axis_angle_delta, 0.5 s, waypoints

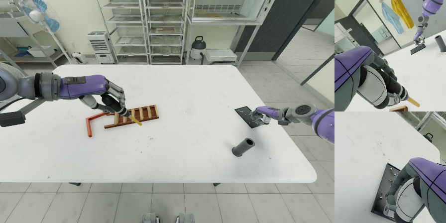R 527 -490 789, 3 3 -100, 98 20 3, 0, tips 17 38 106, 19 51 108, 7 43 70, -10 41 62. L 407 161 1046, 18 -33 -93, -45 81 -37, 22, tips 15 -25 125, 24 -62 125, 5 -61 126, -10 -43 56. Base. Head 0 50. Camera 164 0 1308, 64 0 -77, 0 -100 0

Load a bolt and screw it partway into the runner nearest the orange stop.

right position: -1.0 9.4 4.0; rotation: 0.91 0.24 0.34 13.3; gripper: 0.0; thumb: 0.1 0.1 0.0; index: 0.0 -0.1 -0.1; middle: 0.0 0.0 0.0; ring: 0.0 0.0 0.0
left position: 0.0 0.0 0.1; rotation: -0.12 0.97 0.23 0.3; gripper: 0.7; thumb: 0.2 -2.3 -0.7; index: -0.2 1.0 -0.3; middle: 0.0 1.1 -0.5; ring: 0.0 0.0 0.0
